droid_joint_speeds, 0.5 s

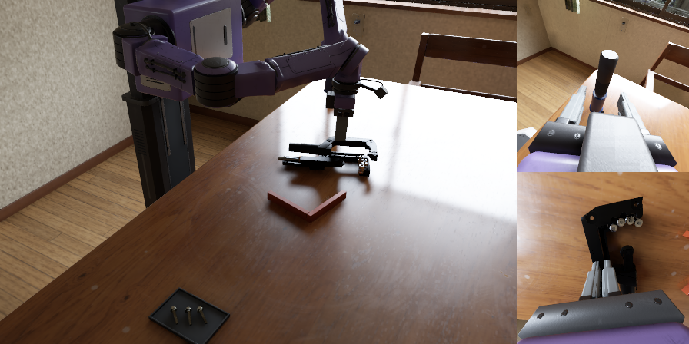R joints 85 17 94 77 -58 -113 -104, 548 -32 73, -1 0 -100, 35 -94 0, 7. L joints 136 30 26 118 -19 -143 -134, 362 371 153, -35 84 -40, 92 39 0, 59. Torso joints 639. Camera 880 -1028 600, -43 73 -53, 87 50 -1

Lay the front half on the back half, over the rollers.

[0.00, 0.07, -0.01, 0.09, 0.00, 0.01, 0.01, 1.00, 0.00, 0.00, 0.00, 0.00, 0.00, 0.00, 0.00, 0.37, 0.000]
